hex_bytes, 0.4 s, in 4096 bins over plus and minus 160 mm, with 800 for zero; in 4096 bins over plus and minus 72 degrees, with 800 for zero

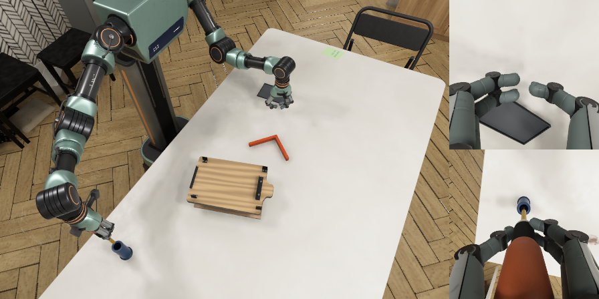R -414 848 287, 1 100 2, 98 0 -20, 18, tips 0 -20 145, 12 15 146, -12 16 146. L 196 1046 928, 0 100 0, -98 0 -18, 11, tips 0 15 130, 12 -13 131, -12 -13 131. Base. Camera 1088, -4 83 56, 100 5 0

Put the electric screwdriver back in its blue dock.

7F87FF85A7FB7FE800F91800800800800800800800800800800800800800800800EAE800800800800800800800800800800800800
